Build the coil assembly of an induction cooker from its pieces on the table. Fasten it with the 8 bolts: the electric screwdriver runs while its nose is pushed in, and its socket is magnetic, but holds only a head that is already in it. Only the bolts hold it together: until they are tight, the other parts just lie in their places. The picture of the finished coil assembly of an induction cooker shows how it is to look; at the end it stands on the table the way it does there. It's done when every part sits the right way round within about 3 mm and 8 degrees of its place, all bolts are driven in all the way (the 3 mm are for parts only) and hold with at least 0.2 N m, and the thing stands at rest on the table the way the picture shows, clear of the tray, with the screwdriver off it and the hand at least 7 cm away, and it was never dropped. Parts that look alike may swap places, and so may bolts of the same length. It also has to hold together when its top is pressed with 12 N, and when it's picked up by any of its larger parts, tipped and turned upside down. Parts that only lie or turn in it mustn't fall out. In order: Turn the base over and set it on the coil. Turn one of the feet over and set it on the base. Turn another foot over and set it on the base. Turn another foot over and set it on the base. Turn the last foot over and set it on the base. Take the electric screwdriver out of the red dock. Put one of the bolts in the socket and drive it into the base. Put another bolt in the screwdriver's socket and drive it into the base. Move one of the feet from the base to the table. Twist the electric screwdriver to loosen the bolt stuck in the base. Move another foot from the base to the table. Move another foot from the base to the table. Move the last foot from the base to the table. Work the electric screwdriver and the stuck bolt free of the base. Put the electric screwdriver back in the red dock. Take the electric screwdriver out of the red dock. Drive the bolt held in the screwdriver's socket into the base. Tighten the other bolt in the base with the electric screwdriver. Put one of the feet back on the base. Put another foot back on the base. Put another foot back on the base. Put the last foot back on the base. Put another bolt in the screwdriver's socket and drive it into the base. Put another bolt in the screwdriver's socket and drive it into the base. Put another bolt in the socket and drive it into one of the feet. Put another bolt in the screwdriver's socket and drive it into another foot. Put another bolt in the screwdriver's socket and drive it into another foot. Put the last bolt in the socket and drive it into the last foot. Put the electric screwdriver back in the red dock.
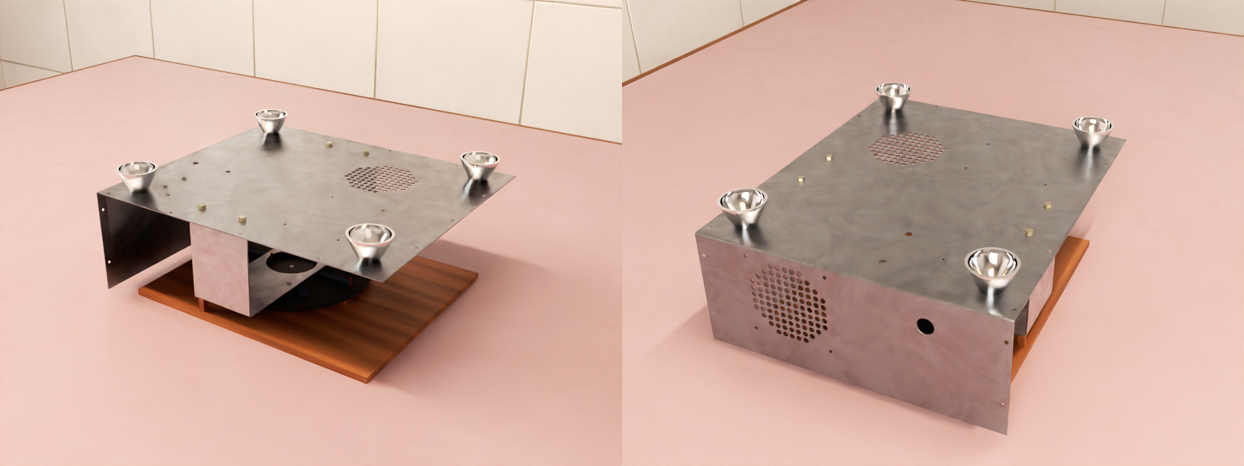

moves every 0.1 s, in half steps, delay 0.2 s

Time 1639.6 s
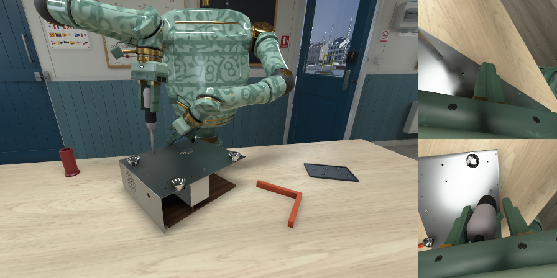C521 R457531389489599490422498562046e394461409 L465564407434570529542501591000e564516426

hold
hold
hold
hold
hold
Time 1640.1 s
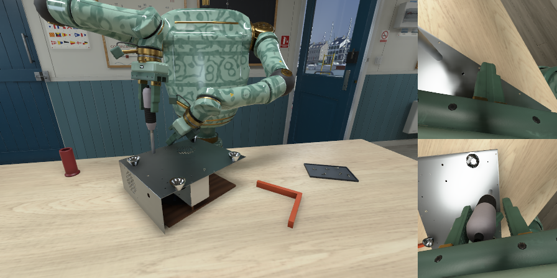C521 R457531389489599490422498562046e394461409 L465564407434570529542501591000e564516426

hold
hold
hold
hold
hold
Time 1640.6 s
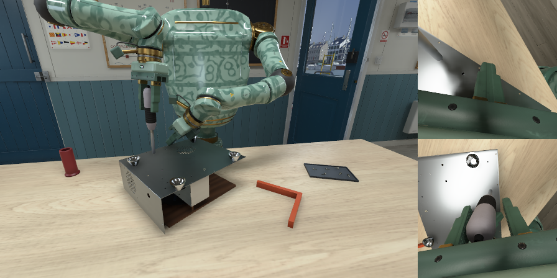C521 R457531389489599490422498562046e394461409 L465564407434570529542501591000e564516426

hold
hold
hold
hold
hold
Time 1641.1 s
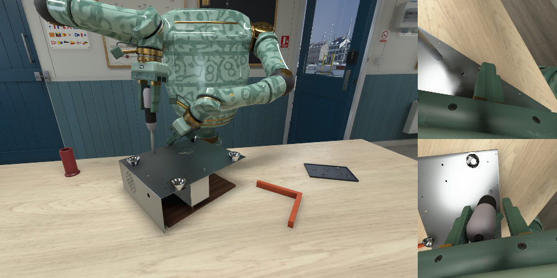C521 R457531389489599490422498562046e394461409 L465564407434570529542501591000e564516426

hold
hold
hold
hold
hold
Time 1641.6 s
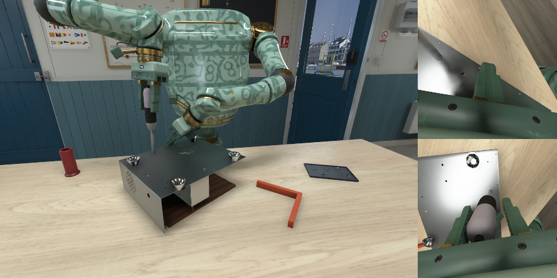C521 R457531389489599490422498562046e394461409 L465564407434570529542501591000e564516426

hold
hold
hold
hold
hold
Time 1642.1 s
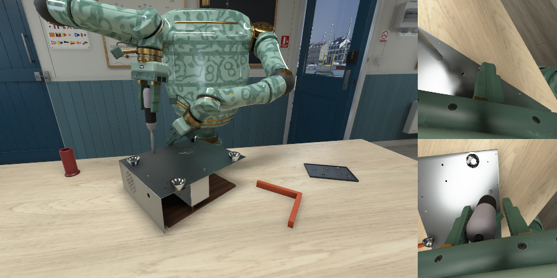C521 R457531389489599490422498562046e394461409 L465564407434570529542501591000e564516426

hold
hold
hold
hold
hold
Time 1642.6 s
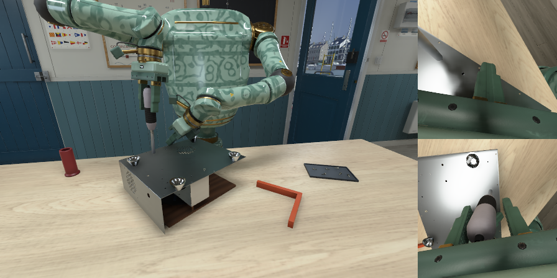C521 R457531389489599490422498562046e394461409 L465564407434570529542501591000e564516426

R499500498501500502500
R501500497502500503500
R502500496503500505500
R501500497503500505500
R501500497502500503500
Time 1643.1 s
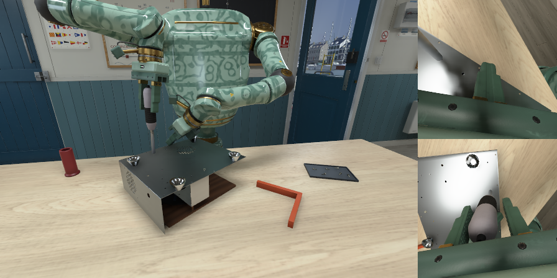C521 R458531388487599491422495562046e396460408 L465564407434570529542501591000e564516426

R499500498503500501491
R500500500
R500502500500500500491
R500502500500500500491
R500500500500500500491
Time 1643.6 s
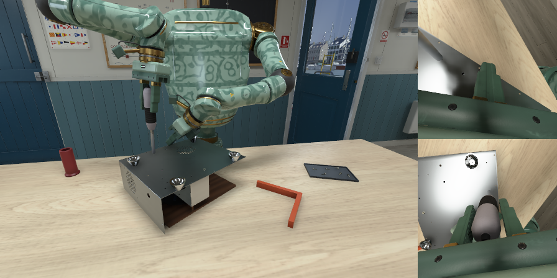C521 R458531388485599492422493562031e397460407 L465564407434570529542501591000e564516426

hold
hold
hold
hold
hold
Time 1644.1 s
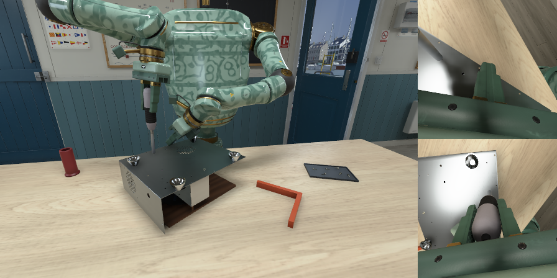C521 R458531388485599492422493562031e397460407 L465564407434570529542501591000e564516426

hold
hold
hold
hold
hold
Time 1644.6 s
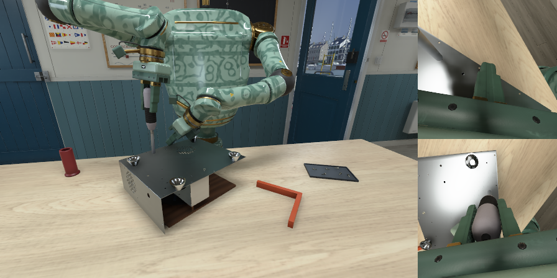C521 R458531388485599492422493562031e397460407 L465564407434570529542501591000e564516426

hold
hold
hold
hold
hold
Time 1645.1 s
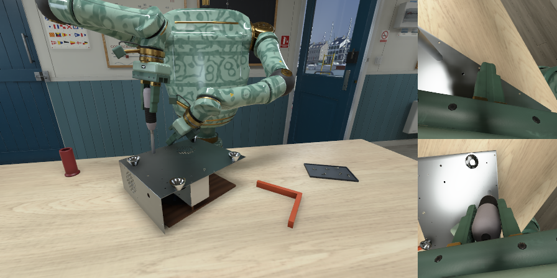C521 R458531388485599492422493562031e397460407 L465564407434570529542501591000e564516426

hold
hold
hold
hold
hold
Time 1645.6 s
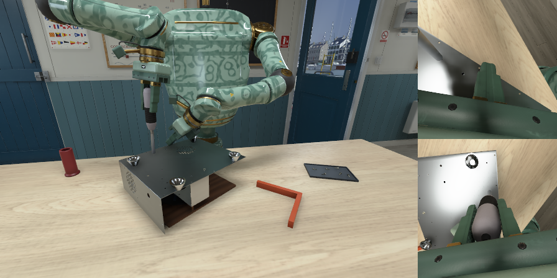C521 R458531388485599492422493562031e397460407 L465564407434570529542501591000e564516426

hold
hold
hold
hold
hold
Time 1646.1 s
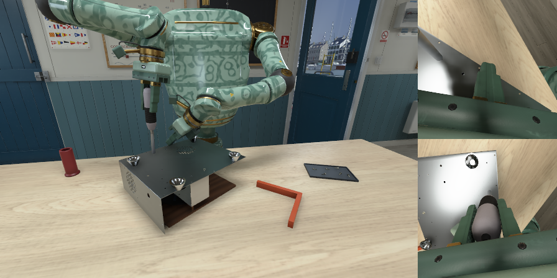C521 R458531388485599492422493562031e397460407 L465564407434570529542501591000e564516426

hold
hold
hold
hold
hold
